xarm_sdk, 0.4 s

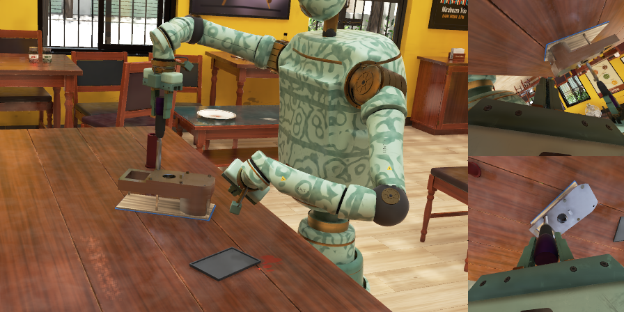R 487 -191 1027, 1 1 -100, -49 87 0, 35. L 369 92 887, -11 -83 -54, 66 -47 59, 4. Base. Camera 1017 1432 1423, -41 -87 -29, -91 41 8
right.set_servo_cartesian([486.9, -190.7, 1026.8, -180.0, 0.8, -150.5])
right.set_gripper_position(268)
left.set_servo_cartesian([369.4, 92.0, 887.0, 132.4, 36.7, 21.2])
left.set_gripper_position(29)
base.move(0.0, 0.0, 0.0)

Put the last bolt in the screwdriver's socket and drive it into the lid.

right.set_servo_cartesian([487.0, -190.8, 1022.7, -180.0, 0.6, -150.6])
right.set_gripper_position(190)
left.set_servo_cartesian([339.8, 49.1, 894.4, 127.1, 63.5, 27.9])
left.set_gripper_position(0)
